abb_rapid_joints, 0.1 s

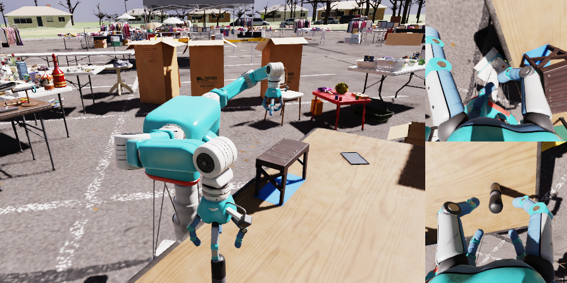R joints 95 109 -85 69 -76 101 -28, 345 -693 258, 0 -1 -100, -99 -17 0, 76, tips 0 -45 123, 44 0 123, 0 44 123, -44 0 123. L joints 91 81 -53 114 -66 107 59, 385 307 279, 0 0 -100, 100 0 0, 11, tips 0 12 111, 97 0 108, 0 -12 111, -96 0 109. Torso joints 338. Base. Camera 485 -1206 722, -25 89 -38, 96 26 -2
T_ROB_R: MoveAbsJ [94.8,108.6,-85.2,69.2,-76.4,100.5,-28.5], vmax, fine, tool0;
T_ROB_R: g_MoveTo 75.7;
T_ROB_R: Set_thumb [0.0,-44.9,123.0];
T_ROB_R: Set_index [44.4,0.0,123.3];
T_ROB_R: Set_middle [0.0,44.2,122.8];
T_ROB_R: Set_ring [-44.2,0.0,122.9];
T_ROB_L: MoveAbsJ [90.5,81.0,-53.0,114.4,-65.8,106.7,59.5], vmax, fine, tool0;
T_ROB_L: g_MoveTo 10.8;
T_ROB_L: Set_thumb [0.0,12.1,111.4];
T_ROB_L: Set_index [96.5,0.0,108.2];
T_ROB_L: Set_middle [0.0,-12.1,111.1];
T_ROB_L: Set_ring [-95.8,0.0,108.8];
Set_torso [338.4];
Set_base [0.0,0.0,0.0];

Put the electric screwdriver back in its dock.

T_ROB_R: MoveAbsJ [96.6,107.4,-82.9,66.8,-78.2,104.5,-29.0], vmax, fine, tool0;
T_ROB_R: g_MoveTo 76.3;
T_ROB_R: Set_thumb [0.0,-45.1,123.0];
T_ROB_R: Set_index [44.7,0.0,123.3];
T_ROB_R: Set_middle [0.0,44.6,122.8];
T_ROB_R: Set_ring [-45.0,0.0,122.7];
T_ROB_L: Set_thumb [0.0,12.7,111.4];
T_ROB_L: Set_index [97.1,0.0,107.9];
T_ROB_L: Set_middle [0.0,-12.6,111.1];
T_ROB_L: Set_ring [-95.8,0.0,108.9];
